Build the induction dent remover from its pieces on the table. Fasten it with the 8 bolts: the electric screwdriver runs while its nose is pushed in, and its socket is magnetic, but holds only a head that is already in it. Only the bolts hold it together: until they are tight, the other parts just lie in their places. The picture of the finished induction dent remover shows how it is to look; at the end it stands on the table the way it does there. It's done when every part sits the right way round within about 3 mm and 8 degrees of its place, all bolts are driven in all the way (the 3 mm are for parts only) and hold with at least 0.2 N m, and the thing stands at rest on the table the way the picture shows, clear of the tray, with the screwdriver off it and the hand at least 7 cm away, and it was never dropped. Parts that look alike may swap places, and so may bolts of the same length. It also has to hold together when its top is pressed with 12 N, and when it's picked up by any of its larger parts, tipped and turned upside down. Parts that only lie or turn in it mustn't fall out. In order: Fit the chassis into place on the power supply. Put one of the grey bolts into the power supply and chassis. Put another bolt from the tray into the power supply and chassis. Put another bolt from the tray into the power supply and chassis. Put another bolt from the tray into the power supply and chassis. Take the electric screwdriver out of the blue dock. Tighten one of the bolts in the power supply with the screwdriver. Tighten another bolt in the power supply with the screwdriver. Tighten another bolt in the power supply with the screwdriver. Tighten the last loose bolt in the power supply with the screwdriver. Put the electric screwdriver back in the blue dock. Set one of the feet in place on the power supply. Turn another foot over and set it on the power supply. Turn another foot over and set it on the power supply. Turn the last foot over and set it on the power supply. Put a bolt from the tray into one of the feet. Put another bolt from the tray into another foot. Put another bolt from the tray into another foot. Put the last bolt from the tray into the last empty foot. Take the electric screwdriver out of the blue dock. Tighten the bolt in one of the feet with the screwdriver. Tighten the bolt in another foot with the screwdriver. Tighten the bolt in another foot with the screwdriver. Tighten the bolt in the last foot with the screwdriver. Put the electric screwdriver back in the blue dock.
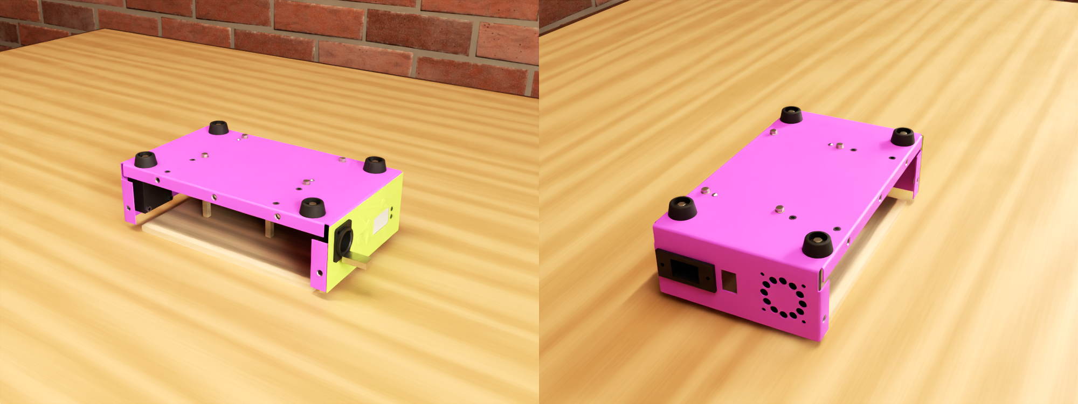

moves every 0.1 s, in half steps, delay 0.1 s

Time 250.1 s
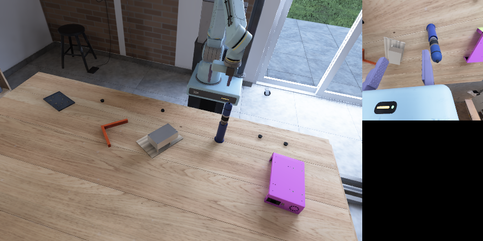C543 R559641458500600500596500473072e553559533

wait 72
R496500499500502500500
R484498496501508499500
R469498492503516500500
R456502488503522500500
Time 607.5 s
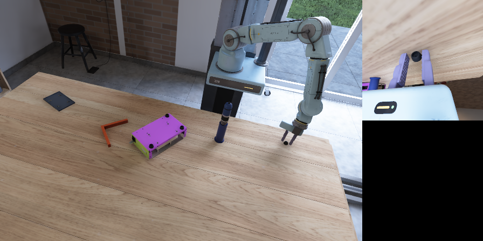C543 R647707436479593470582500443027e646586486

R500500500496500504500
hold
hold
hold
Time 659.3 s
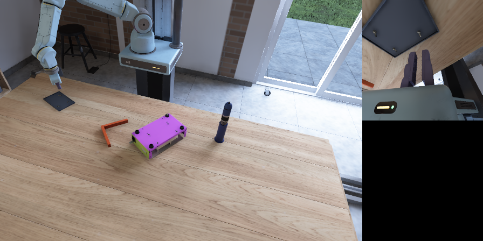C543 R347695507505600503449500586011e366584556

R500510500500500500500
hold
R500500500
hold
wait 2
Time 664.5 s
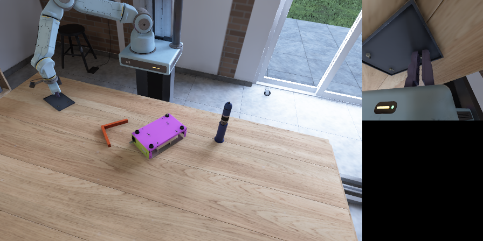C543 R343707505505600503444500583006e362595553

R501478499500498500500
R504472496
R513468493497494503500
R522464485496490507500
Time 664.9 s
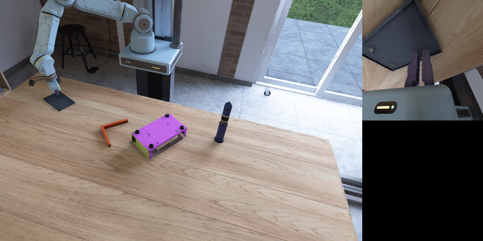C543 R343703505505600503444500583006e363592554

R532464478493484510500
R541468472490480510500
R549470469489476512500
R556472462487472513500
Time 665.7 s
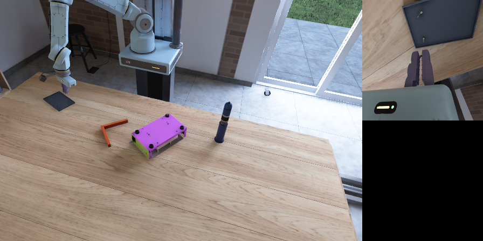C543 R364689491489598485419500559006e379573545

R545490471486478509500
R543490472486478509500e578472445
R541494478490482504500e591478435
R532494484492486503500e595484433
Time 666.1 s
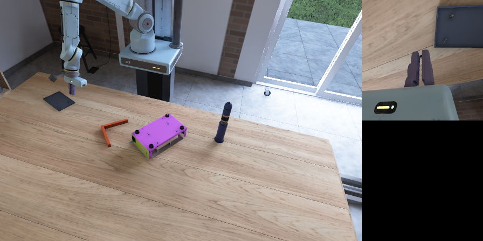C543 R375686484486595471410500543006e393566535

R524492481492488503500e588492443
R521492481490488504500
R525492483492488503500
R525492483492490503500
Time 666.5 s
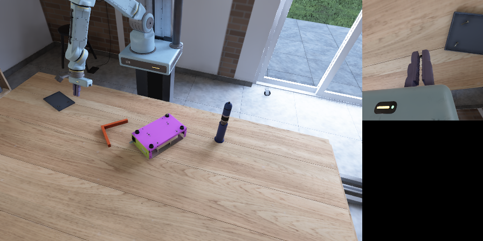C543 R381685480488593464406500533006e412564522

R531494480490486504500
R556492462483474506500
R581488448475464506500
R594486440469460503500
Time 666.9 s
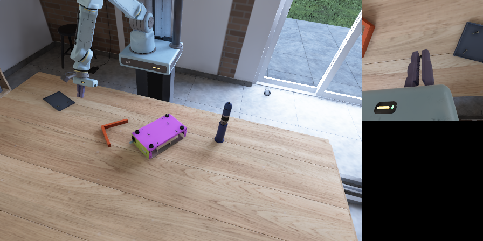C543 R392683473492587452401500517006e426564516

R592488442469460501500
R591490446470460499500
R595490445470458496500e508516486
R595490445470458493500
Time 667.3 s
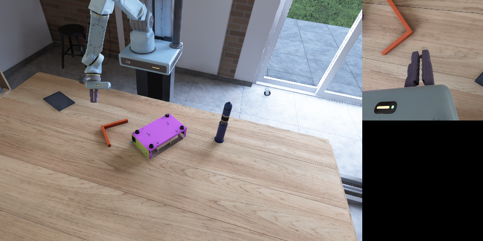C543 R412680460509574433401500487006e433567512

R594492446472458492500
R595494447472458489500
R595496447471458486500
R594496449473460485500
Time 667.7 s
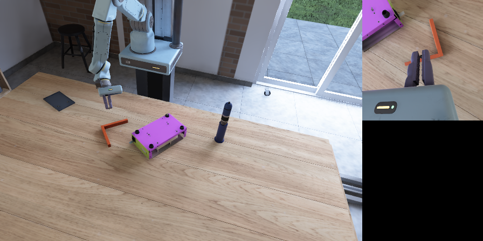C543 R431679450532560426408500460006e433571509

R591498452476460485500
R584500456480462483500
R576502462483466483500
R566504466484472485500
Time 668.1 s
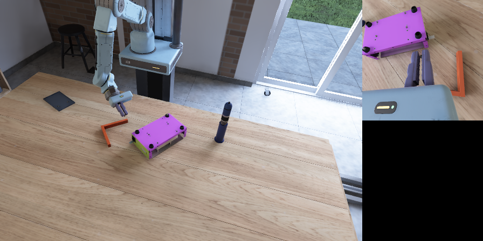C543 R452678439562539432426500433006e431584502

R558508472488476486500
R545510479491480489500
R535512484493484490500
R525514488496488493500
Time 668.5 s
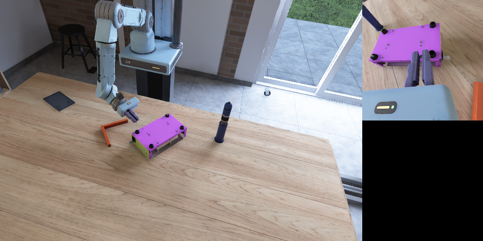C543 R463680434575528440437500422006e431591499

R513516493497494497500
R506508497499498499500
hold
hold
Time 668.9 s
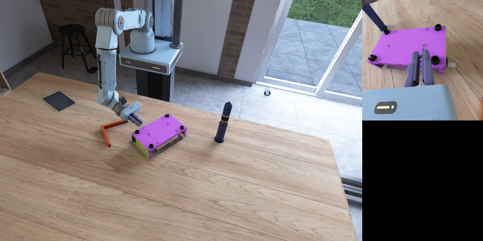C543 R467682432579524444442500419006e431597497

hold
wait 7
R497502497
R496502493
R494500489
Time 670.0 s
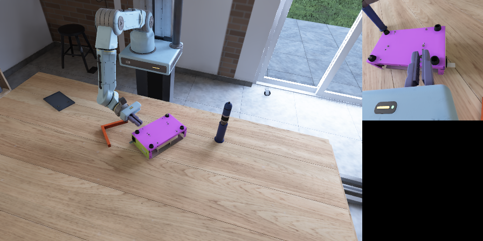C543 R466682431579524444442500419006e431597496

R494500489
R494502489
R493502490
R493502490
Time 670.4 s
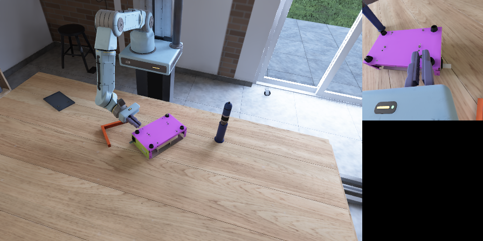C543 R465683429579524444442500419006e430598496

R494502492
R496504490
R497506492
R499508496
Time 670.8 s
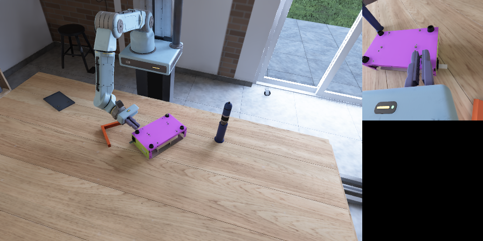C543 R464683427579524444442500419006e430600496

R499510499
R499508499
hold
R500502500
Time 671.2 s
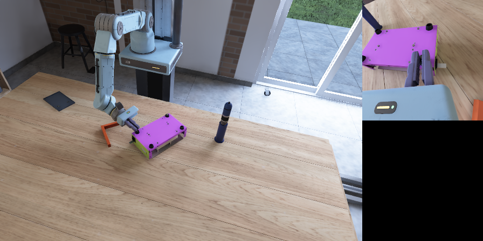C543 R464685426579524444442500419006e430602495

R500504500
hold
R500502500
R500502500
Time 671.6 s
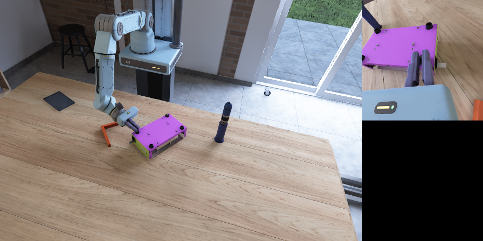C543 R464686426579524444442500419006e430602495

R500504500
hold
R500502500
R499502501
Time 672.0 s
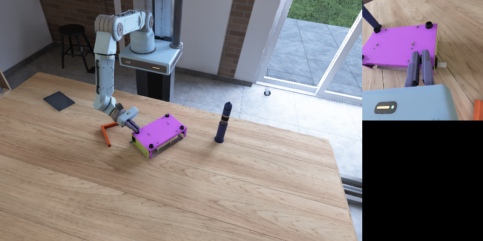C543 R464686426579524444442500419006e430603495

hold
R496500501
hold
hold
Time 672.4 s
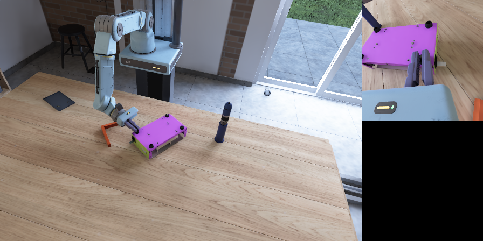C543 R463686427579524444442500419006e429603495

R500502500
hold
R501502501
R501502501
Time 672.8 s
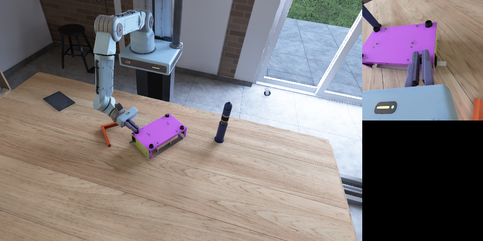C543 R463687427579524443442500419006e429603495

R500504500
hold
R500506500
hold
R500500500500500500500
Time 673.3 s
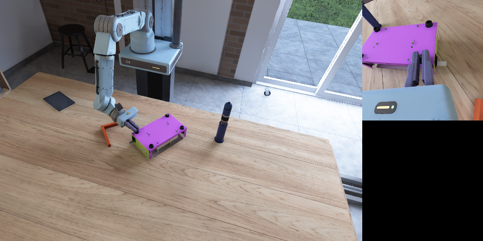C543 R463687427579524443442500419006e429603495

hold
hold
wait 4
R500500500500500500514
R500500500500500500503
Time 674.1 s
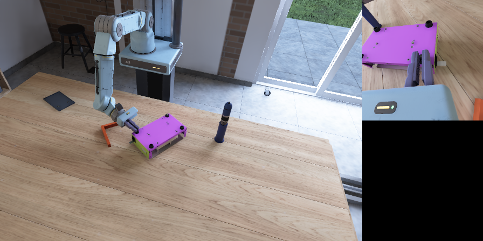C543 R463687427579524444442500419006e429603495

R500498500499500499500
hold
hold
hold
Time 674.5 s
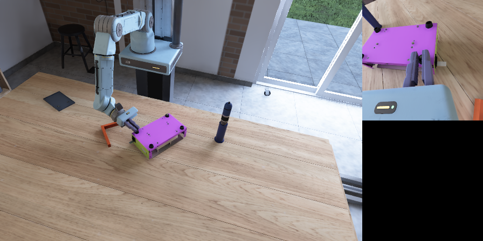C543 R463686427579523443442499419008e429603495

R500500500500500500492
hold
hold
hold
